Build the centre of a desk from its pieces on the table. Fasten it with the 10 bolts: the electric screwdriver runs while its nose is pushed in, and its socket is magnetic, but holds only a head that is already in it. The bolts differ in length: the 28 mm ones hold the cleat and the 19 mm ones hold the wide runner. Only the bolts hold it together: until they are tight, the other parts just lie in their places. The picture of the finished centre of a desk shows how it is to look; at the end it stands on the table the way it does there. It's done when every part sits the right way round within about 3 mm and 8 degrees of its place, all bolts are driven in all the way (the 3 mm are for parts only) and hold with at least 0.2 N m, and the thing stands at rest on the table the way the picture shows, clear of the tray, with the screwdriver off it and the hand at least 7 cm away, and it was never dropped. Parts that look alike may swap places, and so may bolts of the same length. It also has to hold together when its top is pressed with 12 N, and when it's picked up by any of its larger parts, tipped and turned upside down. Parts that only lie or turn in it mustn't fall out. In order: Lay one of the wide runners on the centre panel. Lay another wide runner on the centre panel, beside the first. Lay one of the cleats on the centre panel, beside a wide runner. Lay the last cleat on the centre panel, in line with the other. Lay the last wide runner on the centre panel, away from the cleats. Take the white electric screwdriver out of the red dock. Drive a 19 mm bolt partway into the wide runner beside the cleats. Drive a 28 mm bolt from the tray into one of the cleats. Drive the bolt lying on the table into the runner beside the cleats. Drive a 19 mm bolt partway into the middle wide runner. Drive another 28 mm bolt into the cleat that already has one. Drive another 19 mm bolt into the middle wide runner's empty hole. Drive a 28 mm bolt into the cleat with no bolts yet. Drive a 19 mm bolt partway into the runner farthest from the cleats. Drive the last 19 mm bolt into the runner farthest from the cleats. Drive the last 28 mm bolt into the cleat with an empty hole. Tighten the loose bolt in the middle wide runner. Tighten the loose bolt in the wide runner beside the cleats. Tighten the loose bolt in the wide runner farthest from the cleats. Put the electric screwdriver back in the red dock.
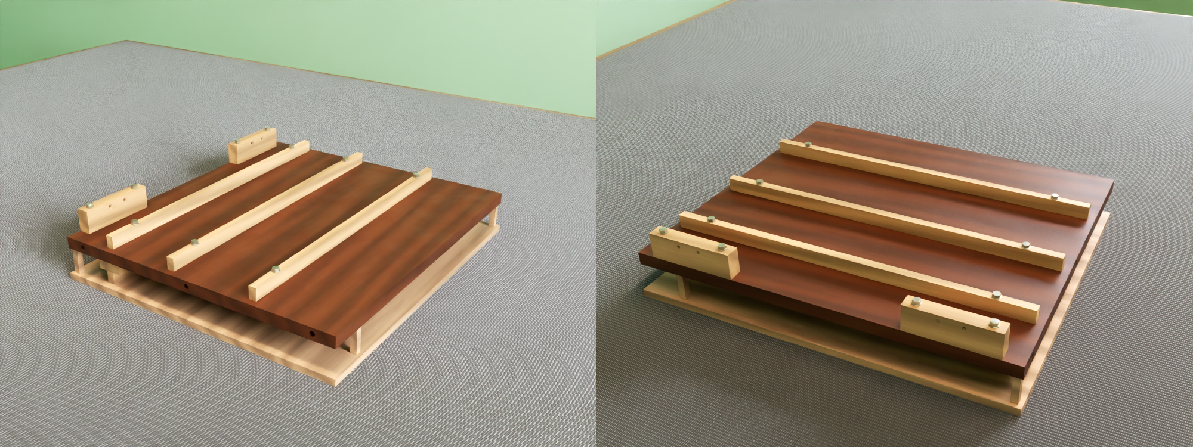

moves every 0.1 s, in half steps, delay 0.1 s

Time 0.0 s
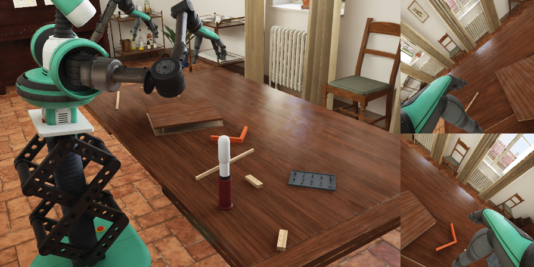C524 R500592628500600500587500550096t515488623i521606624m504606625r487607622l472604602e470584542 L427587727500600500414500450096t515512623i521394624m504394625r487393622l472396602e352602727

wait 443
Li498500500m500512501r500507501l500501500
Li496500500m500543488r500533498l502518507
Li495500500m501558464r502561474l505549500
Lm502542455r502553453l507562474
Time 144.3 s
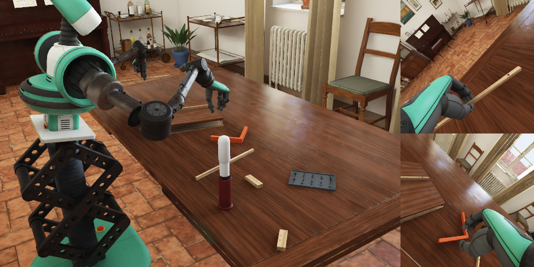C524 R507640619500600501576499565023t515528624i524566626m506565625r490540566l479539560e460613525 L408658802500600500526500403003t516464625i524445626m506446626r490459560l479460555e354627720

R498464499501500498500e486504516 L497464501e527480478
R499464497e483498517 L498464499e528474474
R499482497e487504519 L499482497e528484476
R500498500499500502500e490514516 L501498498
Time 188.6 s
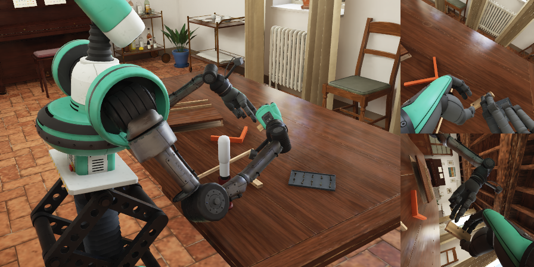C524 R553634569536542583447436556017t514530624i524562625m506563625r490542557l478541552e495641457 L540635577554563444466456417023t515471624i523433625m506434625r490460564l479461558e433637597

L522522480t500502500i500501500m500500501r500500502l500500502e509488510
L516520485t500504501m500499501r500500502l500500502
L508512490i500499500e503496503
L503504492r500500501l500500501
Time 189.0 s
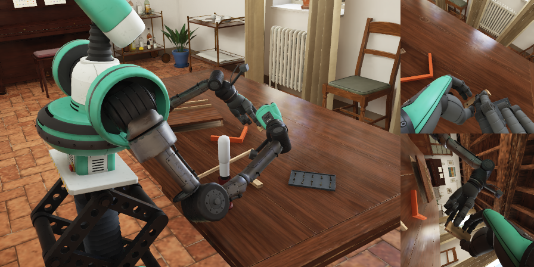C524 R553634569536542583447436556017t514530624i524563625m506563625r490542557l478541552e495641457 L545640573555563445467455417022t515472624i523435625m506434625r490460565l479461559e435635598

hold
Rt501508498 L500500500
Lt500498500i500501500m500502500
Lt500495500i500504500m500505500
Lm500505500
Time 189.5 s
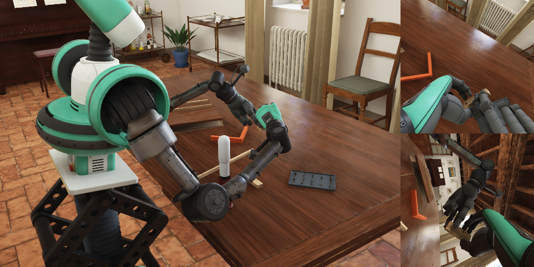C524 R553634569536542583447436556017t515530624i524563625m506563625r490542557l478541552e495641457 L545640573555563445467455417021t515471624i523435625m506435625r490460566l479461559e435635598

Lt500496500i500504500m500505500
Lt500496500i500504500m500505500
Lt500496500i500504500m500505500
Lt500501500i500504500m500501500
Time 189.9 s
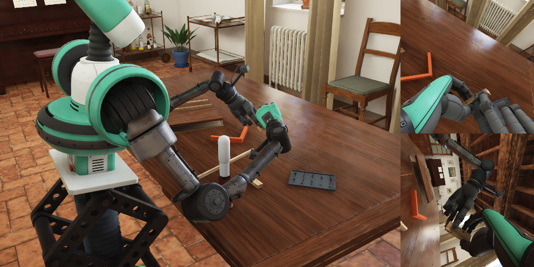C524 R553634569536542583447436556017t515530624i524563625m506563625r490542557l478541552e495641457 L545640573555563445467455417011t515466625i524440625m507442626r490460566l479461559e435635598

Li500504500
Li500505500
Lt500495499i500500499m500503499
Ri499497500 Lt501490498i499501499m500504499r500499498l500500498
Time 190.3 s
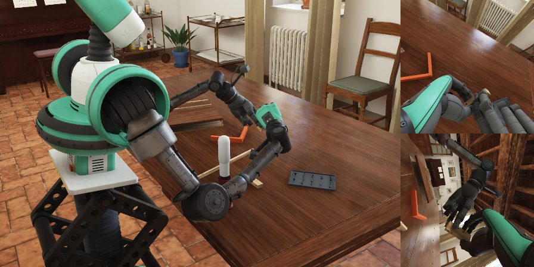C524 R553634569536542583447436556017t515530624i524562625m506563625r490542557l478541552e495641457 L545640573555563445468455417011t515468625i524444626m507442626r490460566l479461559e435635598

Lr500500497l501500497
Rt501506499m500497499 Li499503499m499504498
Rt500502499i500499499m500499499 Lt500493498m499505498r500500497l501499497
Rt500499500i500500499m500501500 Li500504499r500500497
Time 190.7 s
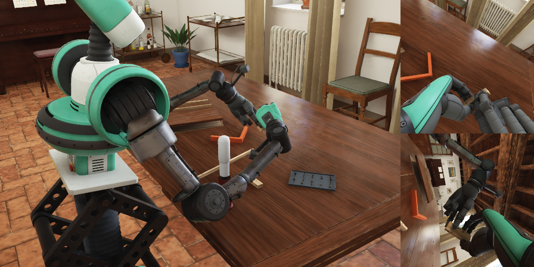C524 R553634569536542583447436556018t515530625i523563626m506563625r490542557l478541552e495641457 L545640573555563445467455417008t515466625i523442625m506443626r491460563l479461557e435635598

Rt500499500i500502500 Ll500500498
Rt500498500i500502500m500502500 Lr500500497l500500498
Rt500498500i500503500m500503500
Rt500495500i500506500m500506500r500500501l500500501 Lr499499498
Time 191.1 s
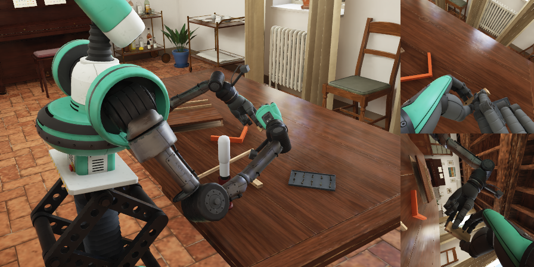C524 R553634569536542583447436556022t514528624i523565625m506565625r490542557l478541552e495641457 L545640573555563445467455417008t515466625i524443625m506443626r491460559l479460554e435635598

Rt500494500i500506500m500507500r500499502 Ll500499499
Rr500498506l501498505 Lr499499499
Ri500502500m500502500l501498505 Lr500499499
Rt501499500r500500504l500500503 Lr500498499
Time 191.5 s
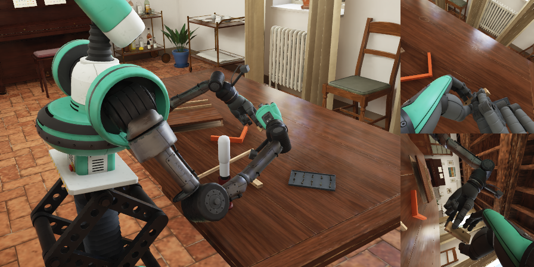C524 R553634569536542583447436556034t514522624i523571625m506572625r490540561l479540555e495641457 L545640573555563445468455417008t515466625i524443625m506443626r490459558l478459553e435635598

Rr500500502l500500502
Rr500500502l500500502
R496494494r500500502
R492490487
R488488479
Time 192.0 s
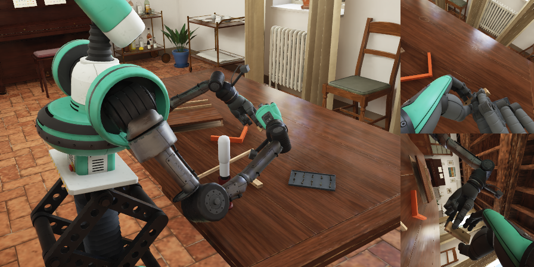C524 R552634569536542583447436556035t515522624i523571625m506572625r490540565l479539559e495641457 L545640573555563445467455417008t515466625i524443625m506443626r490457557l479459552e435635598

R484486473
R485486476
R490492481
R495496490
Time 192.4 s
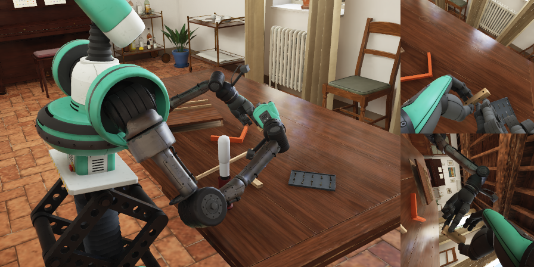C524 R550631564536542583447436556035t515522624i523571625m506572625r490540566l479539559e493641451 L545640573555563445467455417008t515466625i524443625m506443626r490457557l479459552e435635598

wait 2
R499498502
hold
Lm500505498
hold
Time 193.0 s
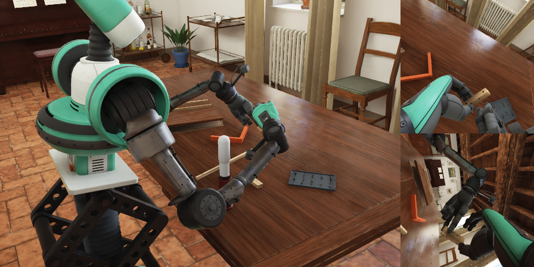C524 R549631563536542583447436556035t515522624i523571625m506572625r490540566l479539559e493641450 L545640573555563445467455417008t515466625i524443625m506443626r490457557l479459552e435635598

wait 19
Lt501493498
hold
hold
hold
hold
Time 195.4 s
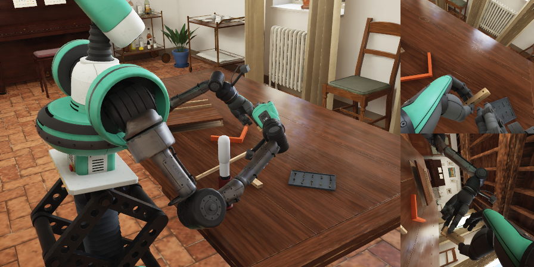C524 R549631563536542583447436556035t515522624i523571625m506572625r490540566l479539559e493641450 L545640573555563445467455417008t516466625i524443625m506444626r490457557l479459552e435635598

L497500501
R503500497499502504500 L492500510t500493498
R507502492496506505500 L484498522501498503500
R512506485492512510500 L468500537504496506500
R517510481491518514500 L454504552507496509500
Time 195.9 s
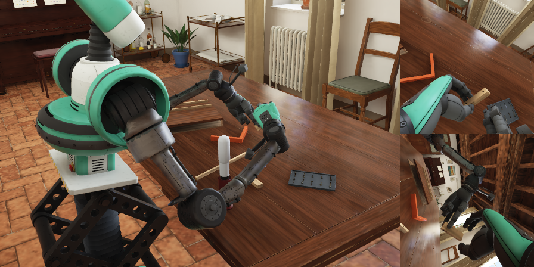C524 R550631562537545581450436559035t515522624i523571625m506572625r490540566l479539559e493640449 L543640576554564446469455416008t515466625i524443625m506444626r490457557l479459552e434635600

R521512476488522517500 L443506565509494512500
R525514473484526520500 L438502573508494513500e456494541
R526512469484526522500e523456449 L434504578508494513500
R528508470486526521500 L433506582508492513500
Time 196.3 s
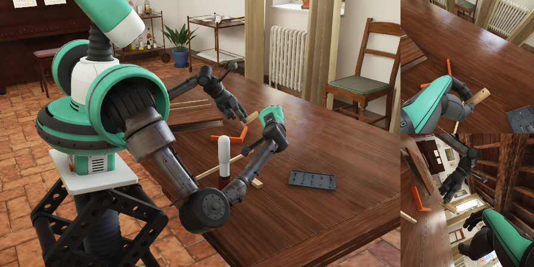C524 R555634556543558569470437571035t515522624i523571625m506572625r490540566l479539559e494636442 L530641590551571452476458412008t515466625i524443625m506444626r490457557l479459552e425635606

R528510470486528521500 L430506583510492514500
R526512469486528521500 L429504581509494516500
R522512468486526521500 L431504580510494514500
R521514465486526522500 L434506578508494513500e443480535
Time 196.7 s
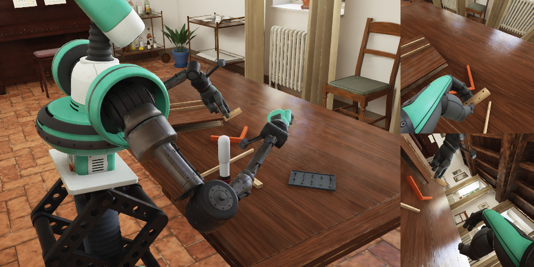C524 R561637549545571554494442581035t515522624i523571625m506572625r490540566l479539559e499627433 L515643608546579459485462409008t515466625i524443625m506444626r490457557l479459552e414633614

R516512461485526524500 L433510580508492513500
R511508457485526524500 L433510582510492514500
R508502454488526523500 L431510581510492514500
R507502451488526523500 L431508581510494514500
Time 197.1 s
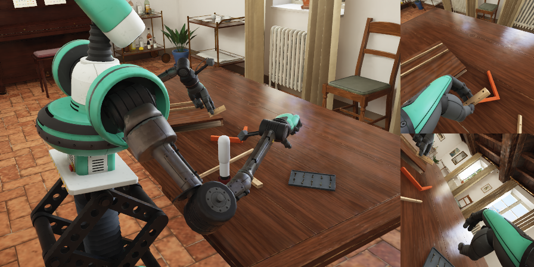C524 R564640540541583538518451585035t515522624i523571625m506572625r490540566l479539559e498627432 L500645625540586467493467406008t515466625i524443625m506444626r490457557l479459552e401628620

R507502451488526523500 L434508578510494514500
R507502451488526523500 L436506577510492514500e451466519
R504504453487526525500 L436506579508492513500t499493498
R502504452487524525500 L434506583508492513500
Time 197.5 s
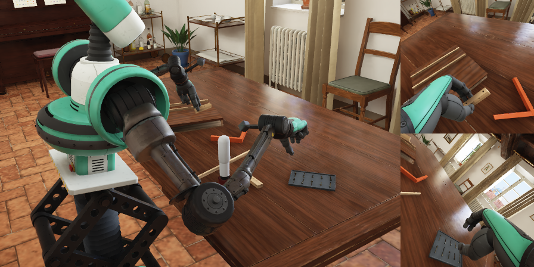C524 R565641529532592524542464583035t515522624i523571625m506572625r490540566l479539559e497626429 L486647642533591475501473404008t515466625i524443625m506444626r490457557l479459552e390622624

R503502450487524525500 L436508583510492514500
R501504449487524525500 L438506584510492514500t500493498
R503504450488526523500 L436504583510492514500
R505506451488524523500 L433504582510494514500i499503499e465460509
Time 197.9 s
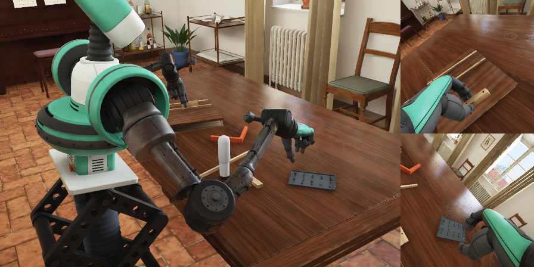C524 R565642518517598511562480576035t515522624i523571625m506572625r490540566l479539559e497623427 L472649660525595482509479403008t515466625i524443625m506444626r490457557l479459552e381615626

R505504455488522521500 L433506576510494514500
R505502462489518519500 L434506572510492514500
R503502473491514514500 L433508574510492514500
R502500484495508509500 L432508578510492514500
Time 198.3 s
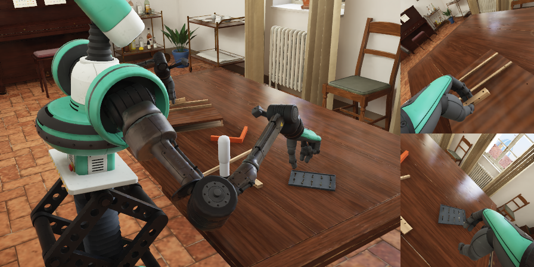C524 R565643509503600502574496567035t515522624i523571625m506572625r490540566l479539559e499620426 L457650677516598490516487402008t515466625i523443625m506444626r490457557l479459552e374608628

R501500492499504504500 L431508580510492514500e482470504
L433508580510492514500
L434508578511492512500
L435512575509494512500
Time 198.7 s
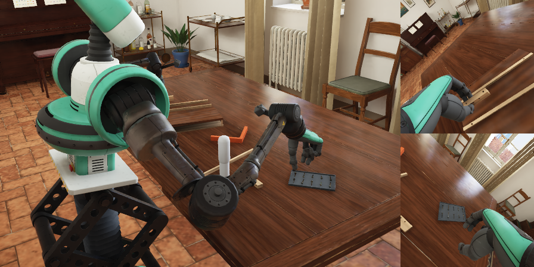C524 R565643508501600501576499565035t515522624i523571625m506572625r490540566l479539559e499620426 L443652694506600497522495403008t515466624i523443625m506444626r490457557l479459552e370602629

L445516565509494512500
L460520554507494509500
L477526534504496506500
L490528517503498503500
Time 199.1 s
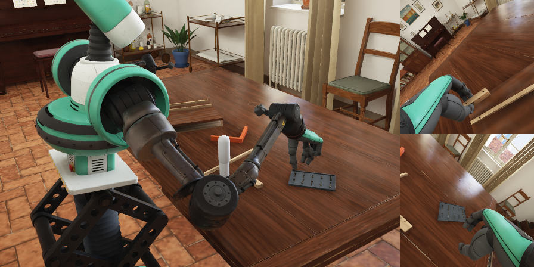C524 R565643508501600501576499565035t515522624i523571625m506572625r490540566l479539559e499620426 L432656707499600501526502403008t515466624i523443625m506444626r490457557l479459552e371602629

L496524505
L498516499
hold
hold
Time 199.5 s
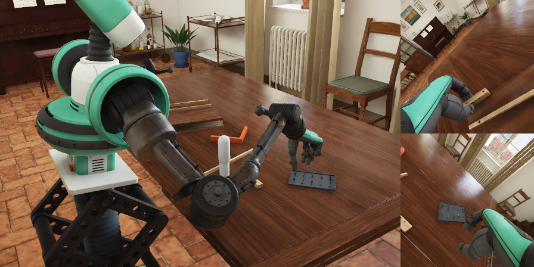C524 R565643508501600501576499565035t515522624i523571625m506572625r490540566l479539559e499620426 L431660709498600502527503404008t515466624i523443625m506444626r490457557l479459552e372605628

hold
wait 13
Lm500504497
hold
hold
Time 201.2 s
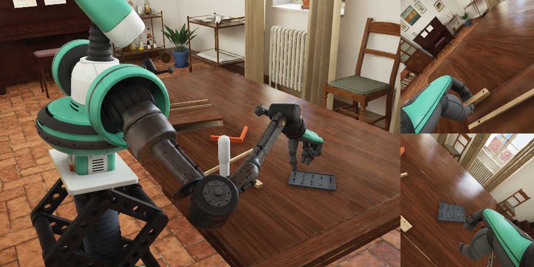C524 R565643508501600501576499565035t515522624i523571625m506572625r490540566l479539559e499620426 L431660708498600502527503404008t515466625i523443625m507444625r490457557l479459552e372605628

hold
Lm499504499
hold
hold
